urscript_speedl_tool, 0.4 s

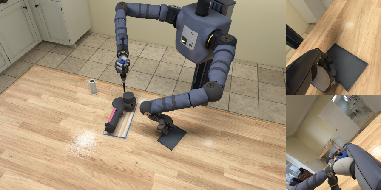R -62 708 908, 67 -1 -74, -74 -8 -67, 0, tips 37 65 103, 20 37 70, 6 36 70, -9 32 68, -21 29 65. L 129 993 714, 3 98 -21, -88 -8 -46, 0, tips 18 -40 106, 19 -52 108, 6 -45 63, -10 -43 56, -22 -42 51. Base. Camera 1016, 0 70 71, 100 0 0

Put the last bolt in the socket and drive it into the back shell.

speedl(in_tool([0.065, 0.049, 0.060, 0.14, 0.04, -0.01]), a=5) # right
rq_move(255) # right
set_thumb([0.000, 0.000, 0.000]) # right
set_index([0.000, 0.000, 0.000]) # right
set_middle([0.000, 0.000, 0.000]) # right
set_ring([0.000, 0.000, 0.000]) # right
set_little([0.000, 0.000, 0.000]) # right
speedl(in_tool([-0.036, 0.009, -0.037, 0.18, 0.24, -0.97]), a=5) # left
rq_move(254) # left
set_thumb([0.000, 0.000, 0.000]) # left
set_index([0.000, 0.000, 0.000]) # left
set_middle([0.000, 0.000, 0.000]) # left
set_ring([0.000, 0.000, 0.000]) # left
set_little([0.000, 0.000, 0.000]) # left
set_base([0.000, 0.000, 0.000])
